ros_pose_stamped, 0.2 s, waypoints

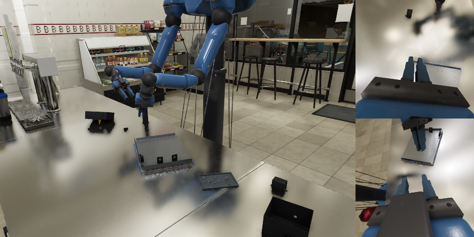R 554 -85 227, -8 78 -62, 100 3 -9, 38. L 585 89 167, 1 -43 -90, -86 45 -23, 11. Base. Camera 1244 1167 597, -61 -71 -35, -75 66 -3
right_pose: {position: {x: 0.5539, y: -0.0850, z: 0.2266}, orientation: {x: -0.641, y: -0.630, z: -0.275, w: 0.341}}
right_gripper: {position: 0.0377}
left_pose: {position: {x: 0.5850, y: 0.0889, z: 0.1665}, orientation: {x: 0.486, y: -0.846, z: 0.193, w: 0.103}}
left_gripper: {position: 0.0107}
base: {forward: 0.0000, left: 0.0000, turn_left: 0.000}

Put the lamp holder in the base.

right_pose: {position: {x: 0.5543, y: -0.0848, z: 0.2261}, orientation: {x: -0.642, y: -0.629, z: -0.276, w: 0.342}}
left_pose: {position: {x: 0.5906, y: 0.1105, z: 0.1465}, orientation: {x: 0.605, y: -0.775, z: 0.151, w: 0.105}}
left_gripper: {position: 0.0000}
base: {forward: 0.0000, left: 0.0002, turn_left: 0.000}
